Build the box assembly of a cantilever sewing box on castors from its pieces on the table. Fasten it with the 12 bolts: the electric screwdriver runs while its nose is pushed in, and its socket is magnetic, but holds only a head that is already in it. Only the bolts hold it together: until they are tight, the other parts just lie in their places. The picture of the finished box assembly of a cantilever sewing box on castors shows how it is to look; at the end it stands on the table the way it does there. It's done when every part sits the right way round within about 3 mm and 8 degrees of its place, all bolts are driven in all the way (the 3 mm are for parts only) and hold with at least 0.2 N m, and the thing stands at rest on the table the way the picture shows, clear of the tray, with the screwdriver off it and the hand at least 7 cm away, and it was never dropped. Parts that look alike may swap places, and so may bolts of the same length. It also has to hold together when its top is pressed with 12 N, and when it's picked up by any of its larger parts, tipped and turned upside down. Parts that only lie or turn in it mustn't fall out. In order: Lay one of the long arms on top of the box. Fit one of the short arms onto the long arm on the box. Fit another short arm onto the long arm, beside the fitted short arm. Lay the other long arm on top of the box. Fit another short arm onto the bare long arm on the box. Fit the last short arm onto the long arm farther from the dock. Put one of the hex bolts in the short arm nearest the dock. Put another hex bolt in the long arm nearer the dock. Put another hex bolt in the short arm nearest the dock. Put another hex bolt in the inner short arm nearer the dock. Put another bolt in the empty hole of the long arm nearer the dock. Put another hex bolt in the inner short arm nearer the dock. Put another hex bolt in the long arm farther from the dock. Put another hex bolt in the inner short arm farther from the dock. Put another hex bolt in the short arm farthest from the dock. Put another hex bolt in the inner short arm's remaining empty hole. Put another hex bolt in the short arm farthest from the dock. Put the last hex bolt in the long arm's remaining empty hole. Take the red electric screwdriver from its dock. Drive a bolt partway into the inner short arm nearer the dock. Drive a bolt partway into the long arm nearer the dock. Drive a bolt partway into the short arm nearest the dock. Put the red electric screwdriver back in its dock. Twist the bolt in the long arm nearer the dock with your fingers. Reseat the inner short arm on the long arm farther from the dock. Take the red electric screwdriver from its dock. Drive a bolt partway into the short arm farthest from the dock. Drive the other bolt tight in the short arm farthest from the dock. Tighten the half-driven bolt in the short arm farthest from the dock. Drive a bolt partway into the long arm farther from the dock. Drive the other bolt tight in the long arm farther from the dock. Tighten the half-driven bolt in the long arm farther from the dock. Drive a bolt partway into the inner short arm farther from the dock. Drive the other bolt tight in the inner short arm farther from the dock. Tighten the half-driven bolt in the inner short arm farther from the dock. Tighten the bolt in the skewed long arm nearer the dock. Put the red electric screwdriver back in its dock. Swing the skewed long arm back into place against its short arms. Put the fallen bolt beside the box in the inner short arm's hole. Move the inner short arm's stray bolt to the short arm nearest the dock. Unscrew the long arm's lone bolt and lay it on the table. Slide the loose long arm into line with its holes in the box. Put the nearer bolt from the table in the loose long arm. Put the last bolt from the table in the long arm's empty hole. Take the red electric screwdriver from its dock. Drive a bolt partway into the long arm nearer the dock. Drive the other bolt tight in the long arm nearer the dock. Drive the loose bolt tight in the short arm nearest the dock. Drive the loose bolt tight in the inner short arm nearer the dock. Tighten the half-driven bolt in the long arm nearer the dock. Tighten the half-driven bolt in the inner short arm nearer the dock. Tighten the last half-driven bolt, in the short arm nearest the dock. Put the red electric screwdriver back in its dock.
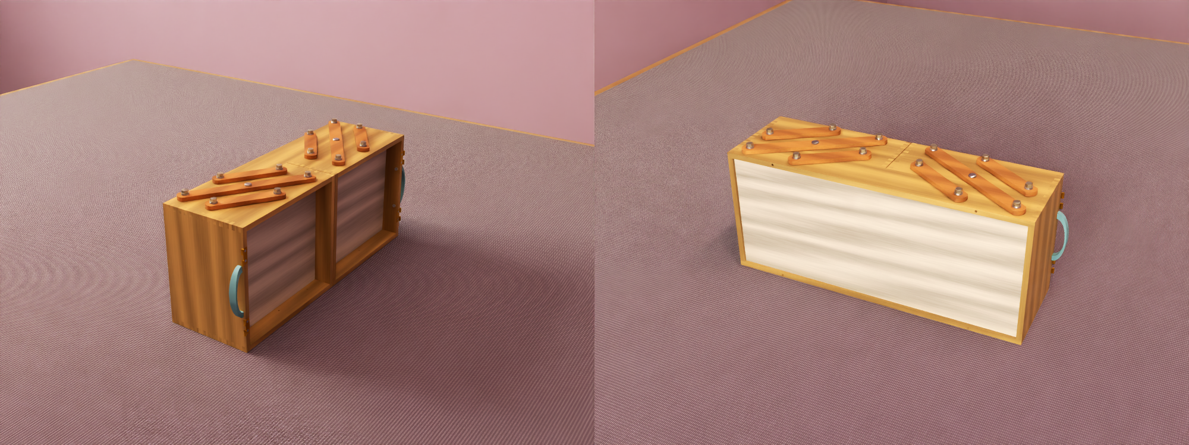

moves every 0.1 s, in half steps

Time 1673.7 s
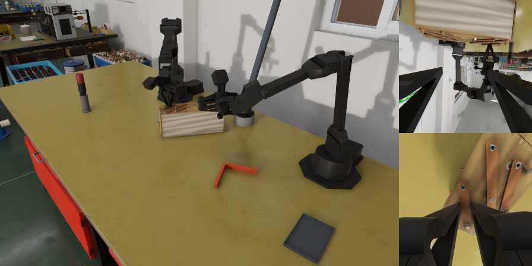C530 R466635534496600502575504434013 L511617506466537587406494466066

hold
hold
hold
hold
hold
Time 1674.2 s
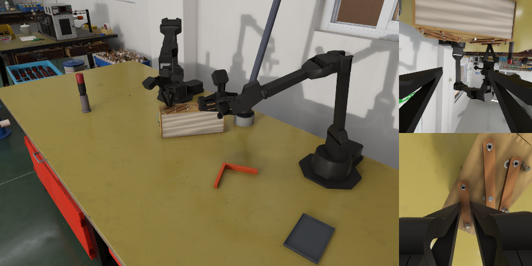C530 R466635534496600502573504432013 L511617506466537587406494466066

hold
hold
hold
hold
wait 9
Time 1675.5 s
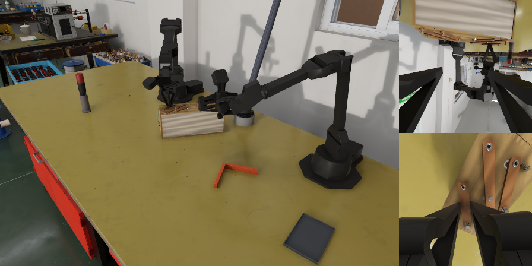C530 R466635534496600502573504432013 L511617506466537587406494466066

hold
hold
hold
hold
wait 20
